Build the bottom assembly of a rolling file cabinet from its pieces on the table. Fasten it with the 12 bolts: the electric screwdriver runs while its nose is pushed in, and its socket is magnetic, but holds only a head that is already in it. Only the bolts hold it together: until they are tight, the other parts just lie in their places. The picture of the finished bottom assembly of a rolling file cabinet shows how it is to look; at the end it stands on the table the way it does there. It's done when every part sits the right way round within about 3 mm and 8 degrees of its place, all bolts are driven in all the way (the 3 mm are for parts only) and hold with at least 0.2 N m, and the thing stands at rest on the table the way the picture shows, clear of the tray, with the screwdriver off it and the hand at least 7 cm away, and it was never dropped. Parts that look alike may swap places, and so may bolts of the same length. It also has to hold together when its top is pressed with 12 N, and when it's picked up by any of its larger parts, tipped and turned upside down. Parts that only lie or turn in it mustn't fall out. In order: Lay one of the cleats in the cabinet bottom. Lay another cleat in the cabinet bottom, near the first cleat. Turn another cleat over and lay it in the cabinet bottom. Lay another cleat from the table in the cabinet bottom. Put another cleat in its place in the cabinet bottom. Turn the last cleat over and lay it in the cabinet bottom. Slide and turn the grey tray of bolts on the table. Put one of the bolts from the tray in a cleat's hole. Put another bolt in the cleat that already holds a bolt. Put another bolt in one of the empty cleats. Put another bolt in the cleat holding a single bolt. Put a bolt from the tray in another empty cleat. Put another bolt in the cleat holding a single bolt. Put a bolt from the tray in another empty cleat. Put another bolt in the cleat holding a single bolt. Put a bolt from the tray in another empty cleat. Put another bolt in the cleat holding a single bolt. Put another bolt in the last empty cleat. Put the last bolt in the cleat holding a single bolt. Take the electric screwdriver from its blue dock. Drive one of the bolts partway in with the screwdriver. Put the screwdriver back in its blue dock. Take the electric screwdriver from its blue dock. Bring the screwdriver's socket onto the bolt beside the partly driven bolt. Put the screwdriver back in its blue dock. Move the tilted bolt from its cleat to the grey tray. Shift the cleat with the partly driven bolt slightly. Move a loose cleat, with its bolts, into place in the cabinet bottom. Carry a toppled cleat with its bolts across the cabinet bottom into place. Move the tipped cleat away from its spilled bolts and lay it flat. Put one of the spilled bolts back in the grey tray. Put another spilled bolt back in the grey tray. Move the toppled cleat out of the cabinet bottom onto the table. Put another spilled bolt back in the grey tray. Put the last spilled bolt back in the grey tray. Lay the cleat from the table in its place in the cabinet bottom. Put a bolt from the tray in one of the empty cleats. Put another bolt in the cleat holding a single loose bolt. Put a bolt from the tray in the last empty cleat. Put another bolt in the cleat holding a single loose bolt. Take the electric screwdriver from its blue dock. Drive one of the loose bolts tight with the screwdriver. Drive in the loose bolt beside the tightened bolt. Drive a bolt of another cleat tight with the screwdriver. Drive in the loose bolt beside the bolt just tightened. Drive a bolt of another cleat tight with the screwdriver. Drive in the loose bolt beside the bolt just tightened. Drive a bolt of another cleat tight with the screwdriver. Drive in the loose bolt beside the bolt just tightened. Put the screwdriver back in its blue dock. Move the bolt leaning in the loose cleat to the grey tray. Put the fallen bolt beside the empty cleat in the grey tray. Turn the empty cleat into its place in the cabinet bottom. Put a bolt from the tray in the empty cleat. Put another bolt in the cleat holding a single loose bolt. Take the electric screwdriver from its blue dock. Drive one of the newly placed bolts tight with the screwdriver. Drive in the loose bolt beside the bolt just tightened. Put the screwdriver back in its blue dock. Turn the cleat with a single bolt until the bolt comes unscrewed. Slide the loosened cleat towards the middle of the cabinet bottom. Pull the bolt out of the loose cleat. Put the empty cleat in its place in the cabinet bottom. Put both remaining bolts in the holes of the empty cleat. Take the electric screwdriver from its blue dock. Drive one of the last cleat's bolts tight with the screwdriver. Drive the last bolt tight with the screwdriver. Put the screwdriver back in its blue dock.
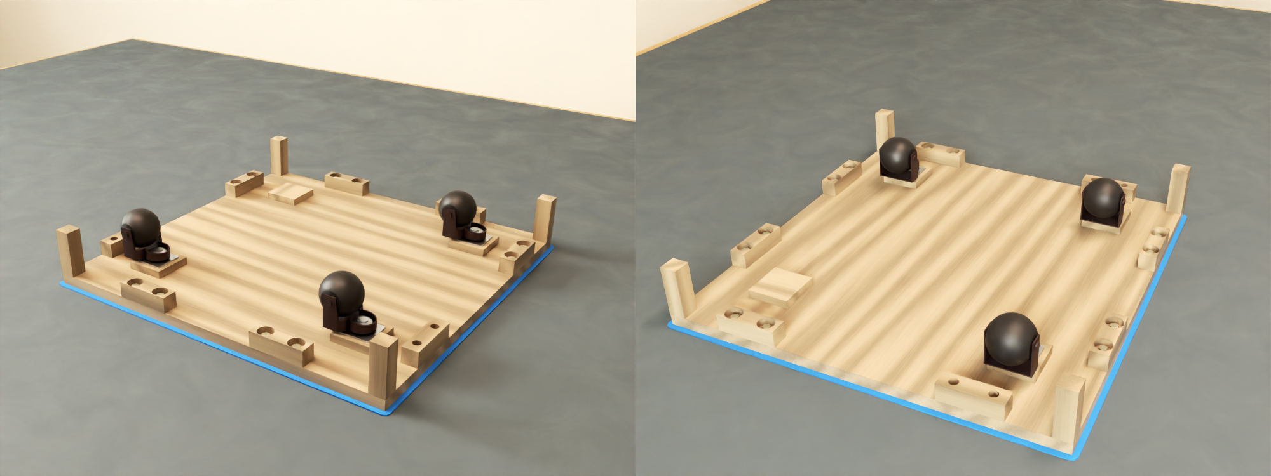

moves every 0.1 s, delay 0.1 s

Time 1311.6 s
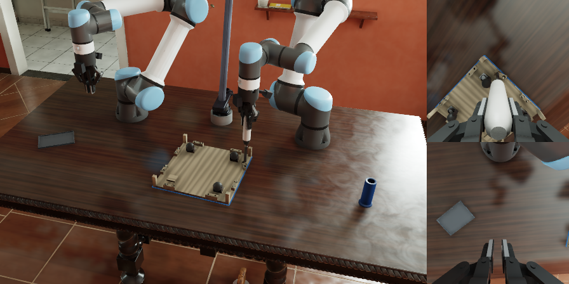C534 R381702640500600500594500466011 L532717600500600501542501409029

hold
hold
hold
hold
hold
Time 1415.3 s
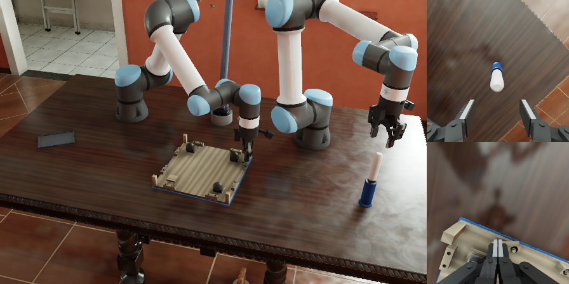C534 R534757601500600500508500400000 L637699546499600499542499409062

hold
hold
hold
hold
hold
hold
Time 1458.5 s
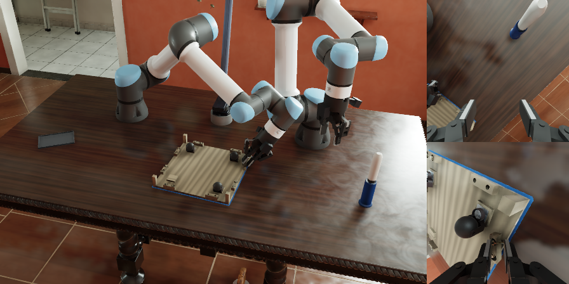C534 R535760600445583496583555506017 L595697547500600501542501409062

hold
hold
hold
hold
hold
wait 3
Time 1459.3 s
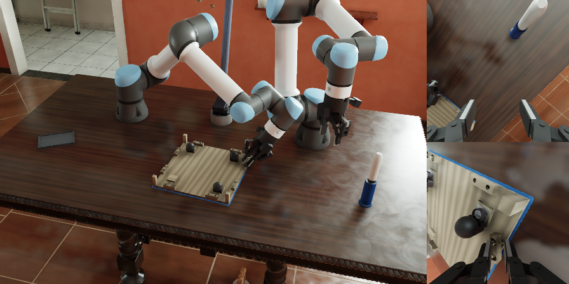C534 R535760600445583496583555506017 L595697547500600501542501409062

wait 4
R500500499500500499500
R500499499500500497500
R500499500500500495500
R500499500501500494500
R500498500501500494500
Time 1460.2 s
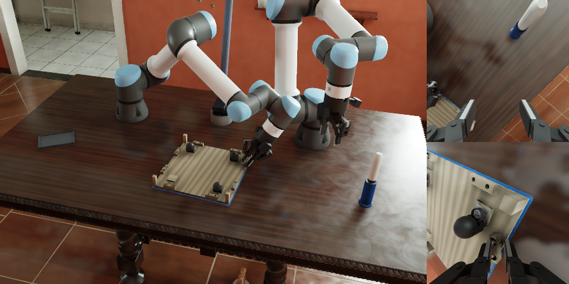C534 R535760600450587496587550506017 L595697547500600501542501409062

R500498500500500494500
R499498501500500494500
R499498500501500495500
R499498500501500495500
R500498500501500494500
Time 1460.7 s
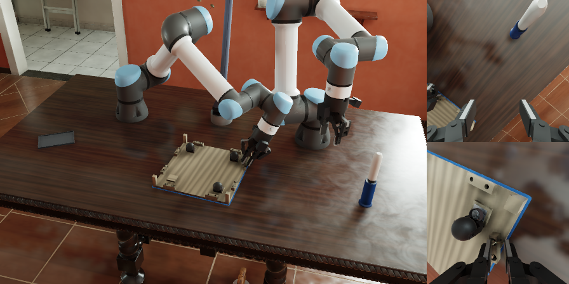C534 R534760600461592497592539506017 L595697547500600501542501409062

R500498500500500494500
R500498500500500495500
R500498500501500495500
R500498500501500494500
R500498500501500494500
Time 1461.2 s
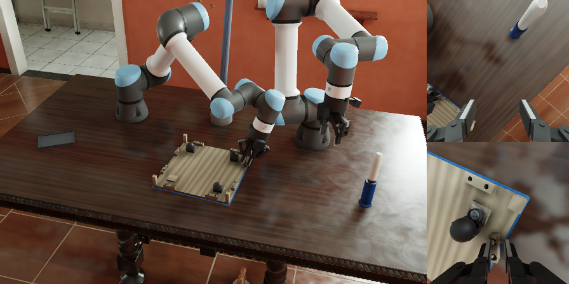C534 R534759600470595498595530507017 L595697547500600501542501409062

R500498500501500494500
R500498500500500494500
R500498500500500494500
R500498500501500494500
R500498500501500494500
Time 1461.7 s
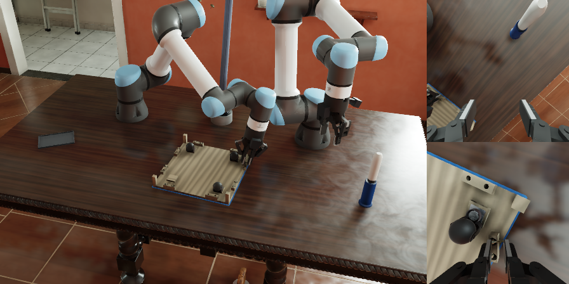C534 R534759599482598498598518507013 L595697547500600501542501409062

R501499500501500495500
R501500500500500497500
R500500500500500501500
hold
hold
